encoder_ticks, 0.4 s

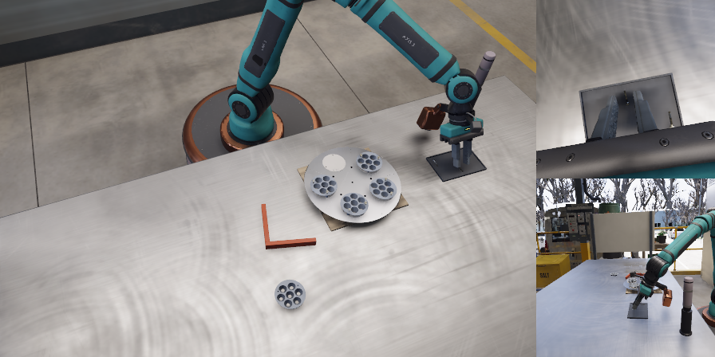R joints -61 13 105 -27 42 -123, 495 639 30, 45 18 -87, 36 -93 -1, 23. Base. Camera 1384 87 1046, -63 -1 -78, -2 100 0
1357,2197,3245,1736,2526,653,23,0,0,2048

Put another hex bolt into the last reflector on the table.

1357,2197,3245,1738,2525,649,23,0,0,2048
